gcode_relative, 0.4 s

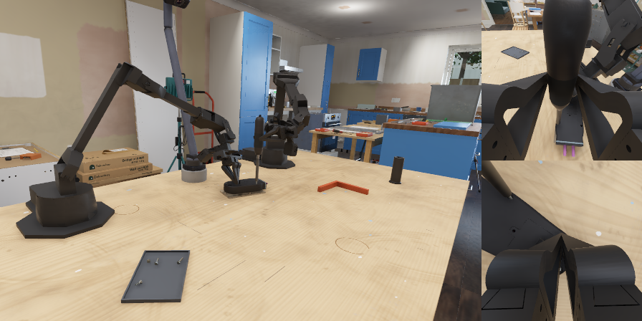R 236 -16 51, 47 -8 -88, 27 -93 23, 0. L 275 53 198, -29 -91 -31, -95 30 0, 32. Camera 836 -689 337, -64 74 -23, 75 66 4

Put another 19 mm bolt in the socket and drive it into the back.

T1 G91 G1 X0.0 Y0.0 Z0.0 A0.0 B0.0 C0.0 S0.1
T2 G91 G1 X0.2 Y-0.3 Z-5.3 A0.3 B0.0 C-0.3 S21.9
